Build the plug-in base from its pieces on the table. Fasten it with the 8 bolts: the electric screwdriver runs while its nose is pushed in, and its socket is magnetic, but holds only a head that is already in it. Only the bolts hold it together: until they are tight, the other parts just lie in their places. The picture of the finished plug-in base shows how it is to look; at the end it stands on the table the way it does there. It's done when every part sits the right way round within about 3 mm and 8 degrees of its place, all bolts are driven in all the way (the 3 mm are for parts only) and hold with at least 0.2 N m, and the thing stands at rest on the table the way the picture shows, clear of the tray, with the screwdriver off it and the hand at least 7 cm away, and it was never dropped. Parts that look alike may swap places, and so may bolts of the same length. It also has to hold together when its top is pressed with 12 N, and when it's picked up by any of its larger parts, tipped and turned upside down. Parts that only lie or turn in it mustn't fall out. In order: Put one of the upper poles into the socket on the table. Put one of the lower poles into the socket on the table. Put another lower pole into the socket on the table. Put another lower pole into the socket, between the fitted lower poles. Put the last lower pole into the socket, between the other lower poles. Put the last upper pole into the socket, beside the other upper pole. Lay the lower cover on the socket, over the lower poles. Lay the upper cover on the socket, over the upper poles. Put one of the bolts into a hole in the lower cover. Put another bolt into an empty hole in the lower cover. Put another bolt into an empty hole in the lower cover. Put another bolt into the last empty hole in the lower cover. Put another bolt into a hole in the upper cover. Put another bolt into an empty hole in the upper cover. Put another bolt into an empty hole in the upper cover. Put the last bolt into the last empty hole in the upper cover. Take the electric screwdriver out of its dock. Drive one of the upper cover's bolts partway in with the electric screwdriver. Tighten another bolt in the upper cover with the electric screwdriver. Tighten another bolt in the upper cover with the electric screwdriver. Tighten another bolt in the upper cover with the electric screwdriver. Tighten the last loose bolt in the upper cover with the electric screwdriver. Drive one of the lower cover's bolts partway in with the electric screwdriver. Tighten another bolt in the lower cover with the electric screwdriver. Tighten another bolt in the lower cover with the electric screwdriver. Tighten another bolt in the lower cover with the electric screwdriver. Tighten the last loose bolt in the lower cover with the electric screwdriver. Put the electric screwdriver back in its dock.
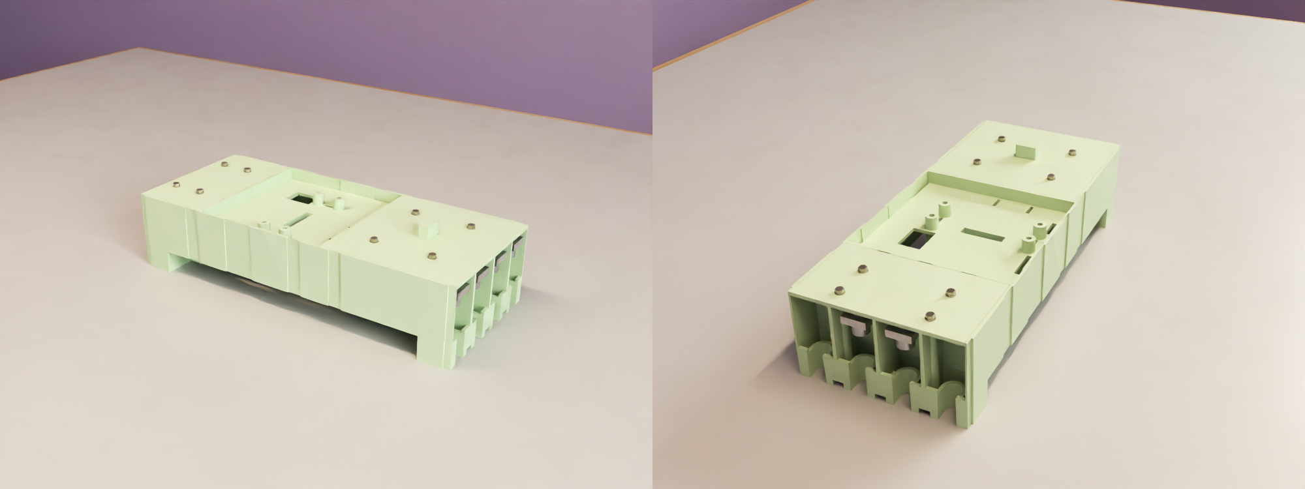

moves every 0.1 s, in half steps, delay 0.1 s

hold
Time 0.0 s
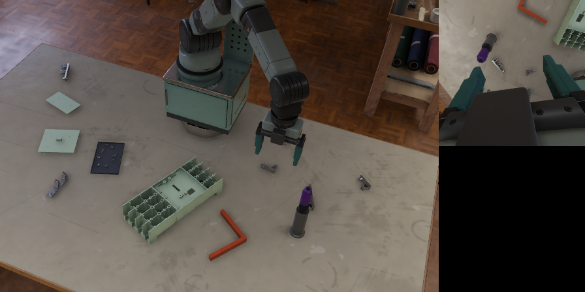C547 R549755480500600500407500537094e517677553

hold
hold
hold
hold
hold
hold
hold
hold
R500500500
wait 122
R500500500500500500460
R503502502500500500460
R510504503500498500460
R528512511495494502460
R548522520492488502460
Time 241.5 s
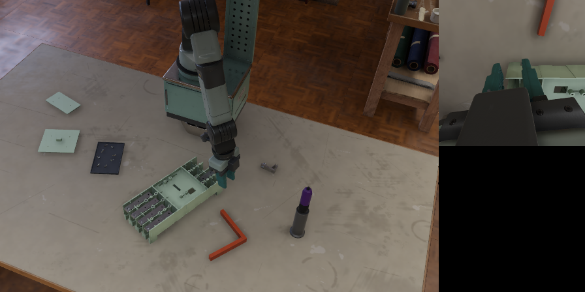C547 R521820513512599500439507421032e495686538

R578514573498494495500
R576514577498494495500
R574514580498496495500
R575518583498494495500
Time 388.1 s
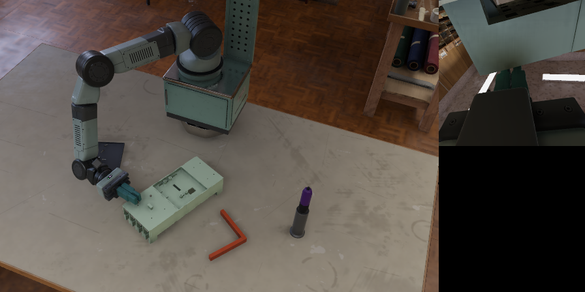C547 R451817489578491438562498578006e415750563

R497510496
R497508498
R497506498
hold
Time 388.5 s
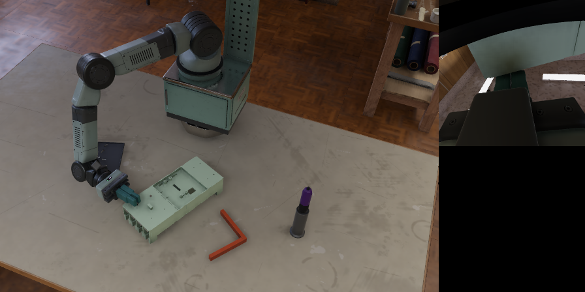C547 R450818488578491438562498579006e415752562

R499504497
R500504500
hold
R497500501
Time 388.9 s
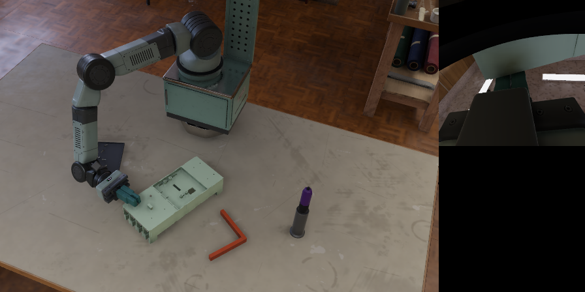C547 R450819488578491438562498579006e415753562

hold
R498500499
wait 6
R500500500
R500502500
hold
hold
hold
R500502500500500500514
hold
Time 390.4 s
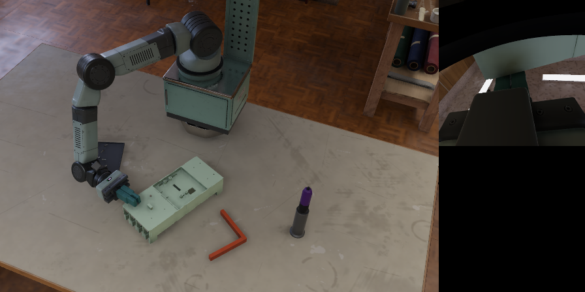C547 R450819488578491438562498579006e415752562

hold
R500500500
hold
hold
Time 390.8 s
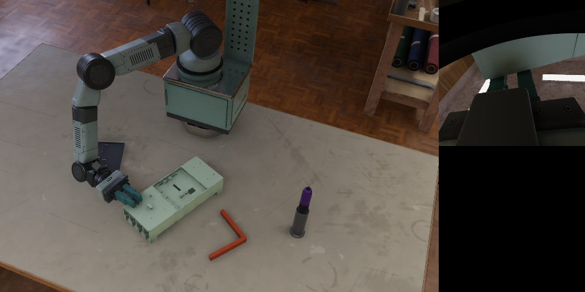C547 R450819488578491438562498578020e415752562

hold
hold
hold
hold
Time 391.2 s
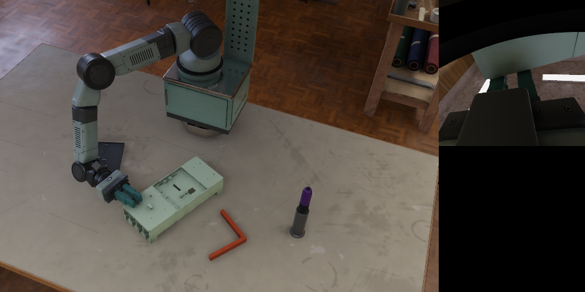C547 R450819488578491438562498578020e415752562

hold
hold
hold
hold
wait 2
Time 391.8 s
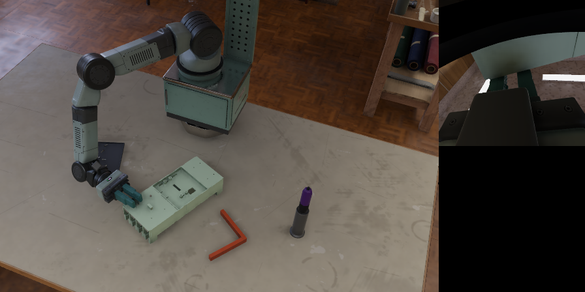C547 R450819488578491438562498579020e415752562

hold
hold
hold
hold
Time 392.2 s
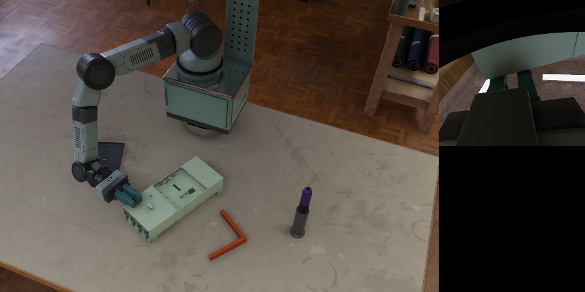C547 R450819488578491438562498579020e415752562

hold
hold
hold
hold
hold
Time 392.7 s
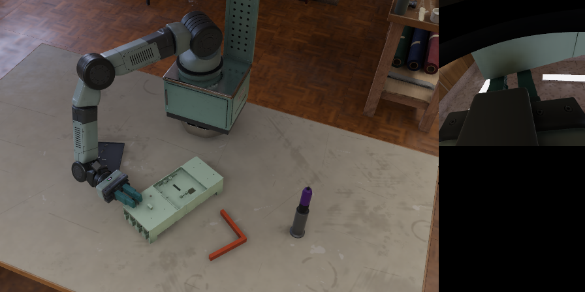C547 R450819488578491438562498579020e415752562

hold
hold
hold
hold
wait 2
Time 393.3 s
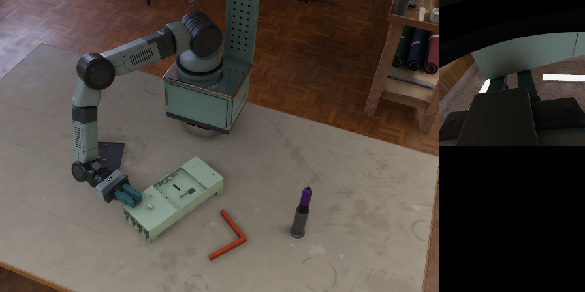C547 R450819488578491438562498579020e415752562

hold
hold
hold
hold
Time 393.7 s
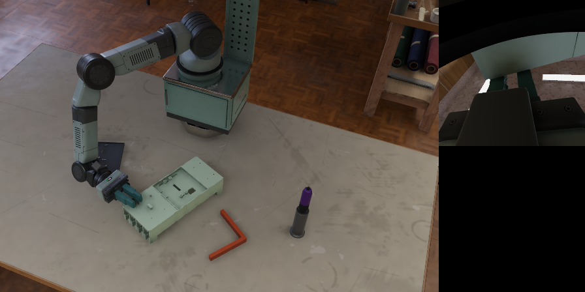C547 R450819488578491438562498579020e415752562

hold
hold
hold
hold
hold
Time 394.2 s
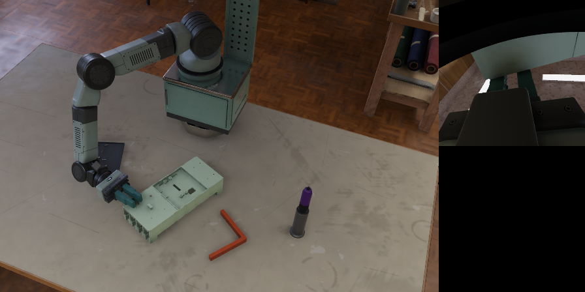C547 R450819488578491438562498579020e415752562

hold
hold
hold
hold
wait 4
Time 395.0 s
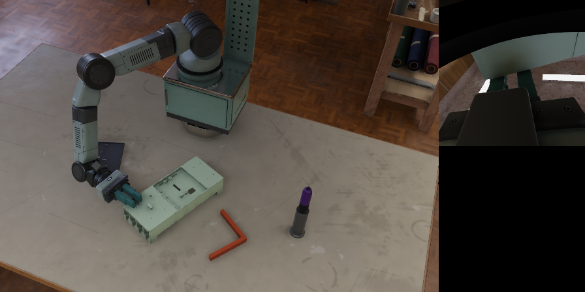C547 R450819488578491438562498579020e415752562

hold
hold
hold
hold
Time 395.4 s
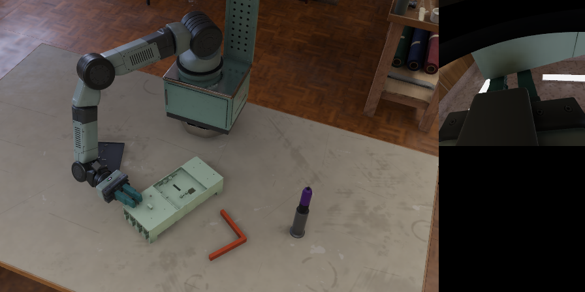C547 R450819488578491438562498579020e415752562

hold
hold
hold
hold
hold
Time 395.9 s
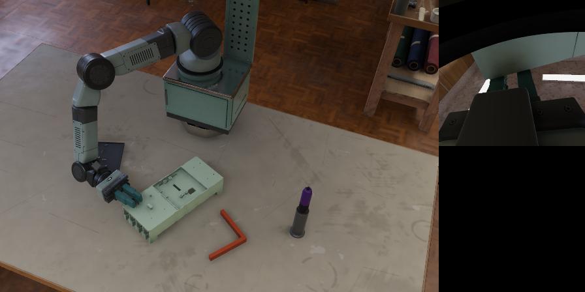C547 R450819488578491438562498579020e415752562

hold
hold
hold
hold
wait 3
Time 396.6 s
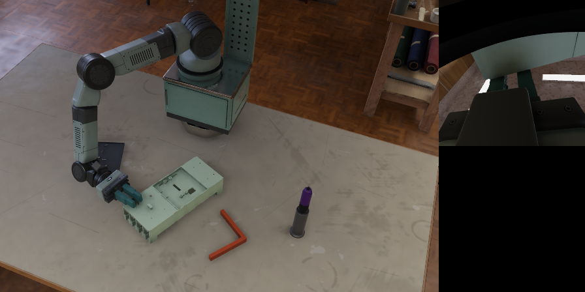C547 R450819488578491438562498579020e415752562

hold
hold
hold
hold
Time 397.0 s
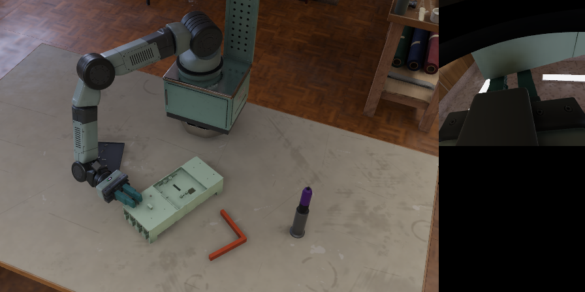C547 R450819488578491438562498579020e415752562

hold
hold
hold
hold
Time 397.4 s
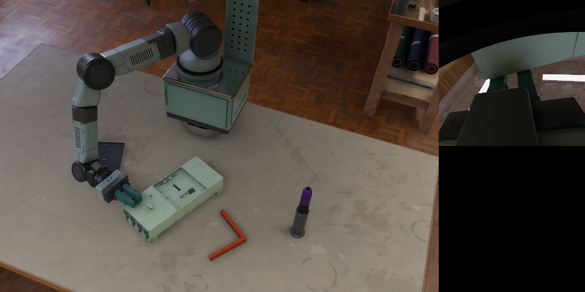C547 R450819488578491438562498579020e415752562

hold
hold
hold
hold
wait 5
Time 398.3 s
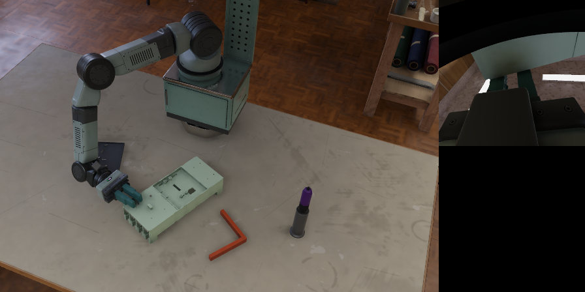C547 R450819488578491438562498579020e415752562

hold
hold
R496496503
R491488509501498503500
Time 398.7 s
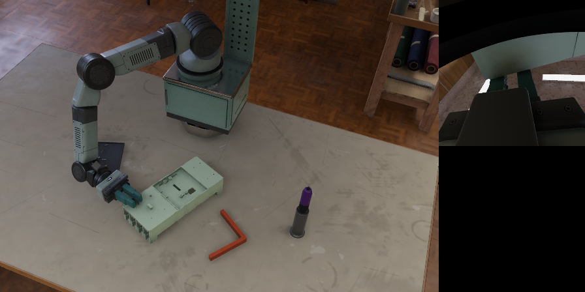C547 R450819488578491438562498579020e415752562

R481480517501496507505
R464482532502492522500
R449492550506484535500
R441506565506476547497
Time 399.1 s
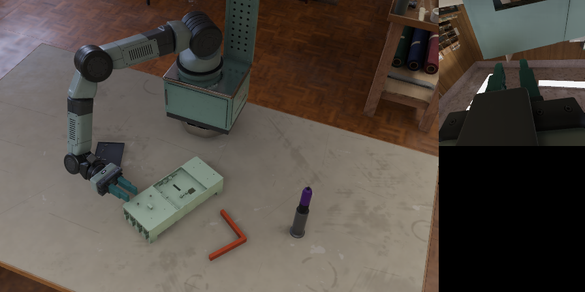C547 R445816493581501441558503581025e414746564

R438514575506468551500
R439520581507460550500
R438524587508454548500
R439524592507450545500
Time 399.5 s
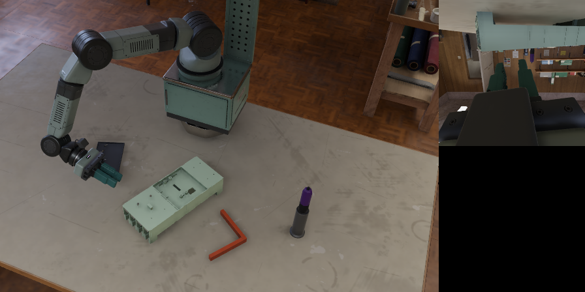C547 R432819509587533463534516593022e414734564

R441522598508444539500
R448522597508440532500
R454524603509436525500
R460522604513434518500
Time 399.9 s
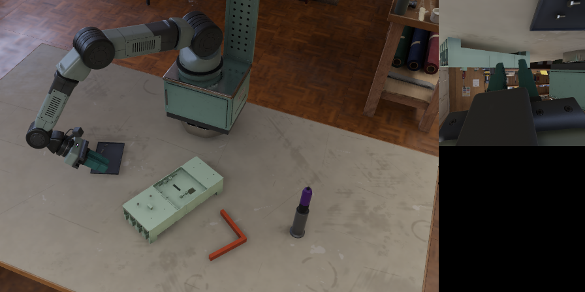C547 R420823530583556499491515598022e417730562

R466520602515434511500
R473520602517434503500
R479522598520434497500
R486524591520440493500
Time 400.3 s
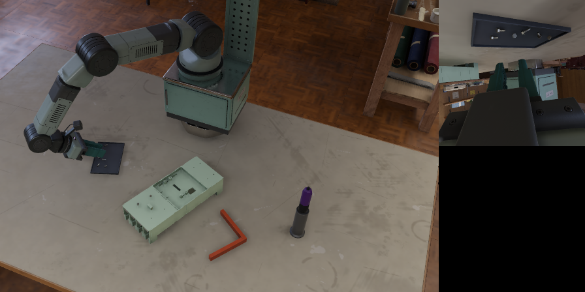C547 R413827551570559540447505585022e419733557

R493524578519450490500
R498524556514468492500
R505524537508482493500
R505518519
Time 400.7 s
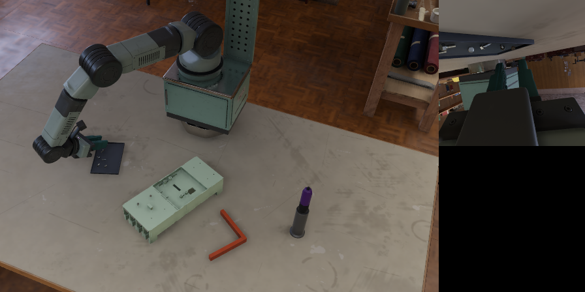C547 R411832565557549566425500566022e422739552

hold
R500502500
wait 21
R500500500500500500490
R501502503
R500502504
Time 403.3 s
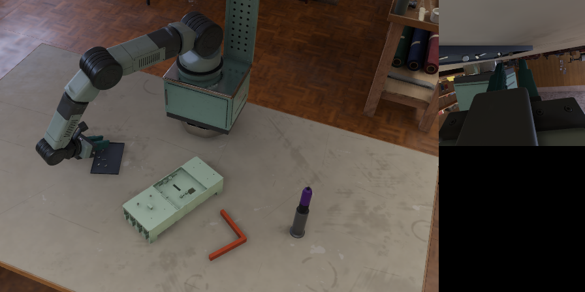C547 R412834566556548567423500564022e422741551

R500504504500498500500
R500506504
R504508505
R503510506
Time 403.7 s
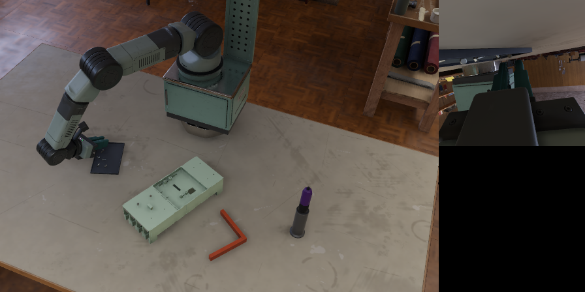C547 R412835567556548568423500563012e422741551

R503512506
R503512504500498500500
R501508503
hold
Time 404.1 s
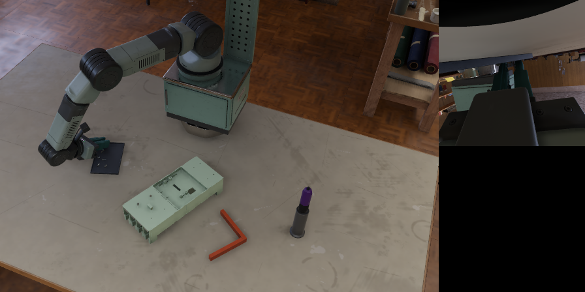C547 R412837568555548568422500563012e422743551

hold
R500500500500500500497
hold
hold
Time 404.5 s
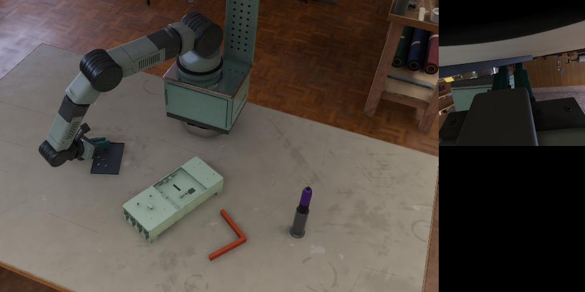C547 R412837569555548568422500563010e422743551

hold
R500500500500500500492
hold
hold
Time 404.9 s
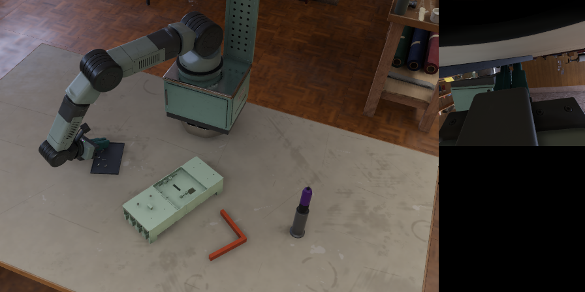C547 R412837569555548568422500563006e422743551

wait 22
R501498498
R502492497
R503482495497500501500
R503472486490496497500
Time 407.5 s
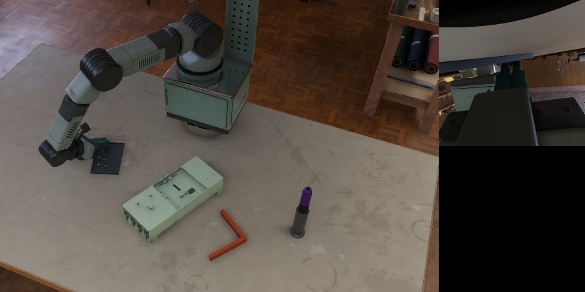C547 R413836568555548568422500563006e422742551

R507462463479490493500
R515460440466484490500
R527464419454478488500
R534470409448474487500
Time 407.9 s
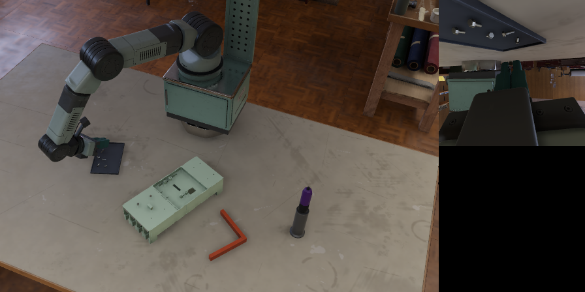C547 R415829559552557563417515554006e424732551

R537474404447470489500
R536478406449468490500
R541480406449466492500
R545478404449464492500
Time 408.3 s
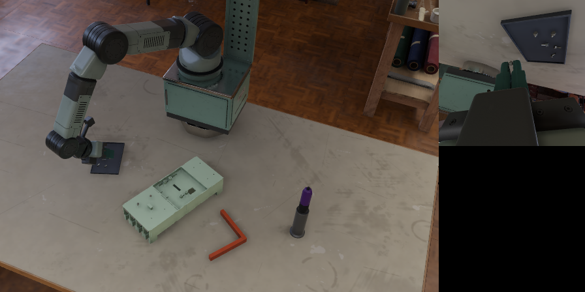C547 R423824539545575549411538524006e428718551

R541476402450462495500
R542478400451462498500
R547484403454460500500
R551490409458460502500
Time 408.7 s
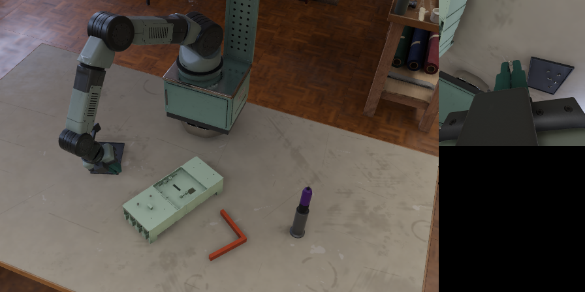C547 R432819519536588531411542484006e433708551

R553492406457458503500
R553492408458458506500
R554492411460458510500
R556494412461456513500
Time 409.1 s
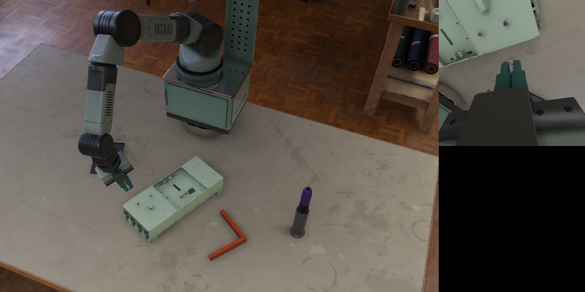C547 R443817499526596512421529446006e438704549

R559498418463458514500
R561502424465460513500
R553510438473466512500
R535516458481478510500
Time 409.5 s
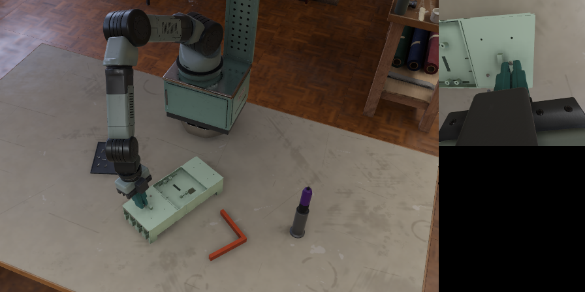C547 R456817482516599494439505421006e446701544

R520520477490488506500
R508516490
R504510497
hold
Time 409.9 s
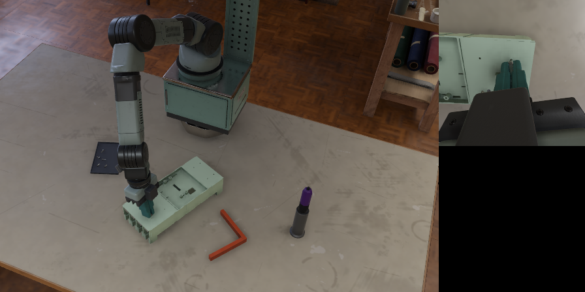C547 R460821478513599489446498416006e450703540

hold
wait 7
R498504499
R498506499
R498508499
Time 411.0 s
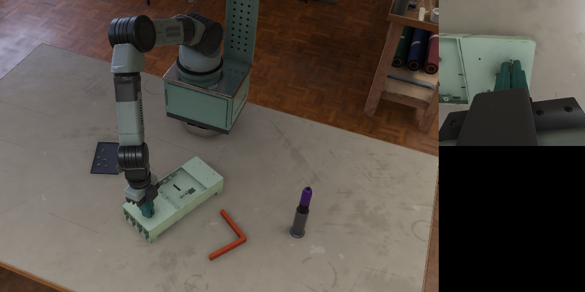C547 R460821478513599489446498416006e450704540

R498506499
R498504499
R498502499
R500502500
